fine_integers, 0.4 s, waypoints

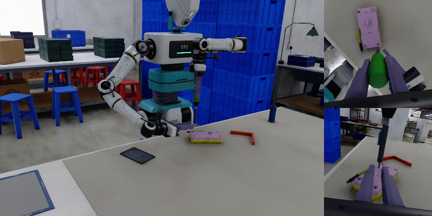R 375 -117 867, -2 99 -13, 100 2 0, 16. L 377 -85 1029, 0 0 -100, 87 -50 0, 32. Base. Camera 1428 -1003 1401, -79 53 -31, 55 83 3
37548,-11745,86702,-12898,-13142,-11299,1591,37700,-8513,102903,-27172,-15748,76,3190,0,0,0

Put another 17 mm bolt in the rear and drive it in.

36938,-17110,85201,-11645,-16843,-7885,1176,37667,-8512,99601,-27171,-15747,77,0,-19,0,1
